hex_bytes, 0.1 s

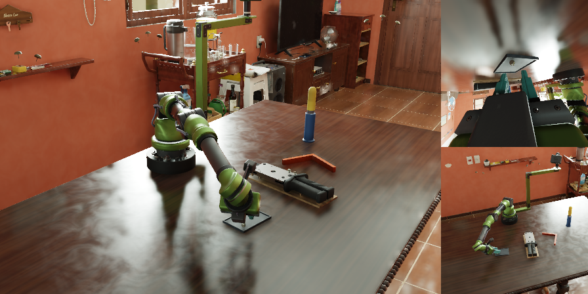R 68 611 1110, 14 67 73, -98 0 20, 30. Camera 658, 0 36 93, 100 -1 0

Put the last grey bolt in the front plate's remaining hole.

8137FF811800800800CAA
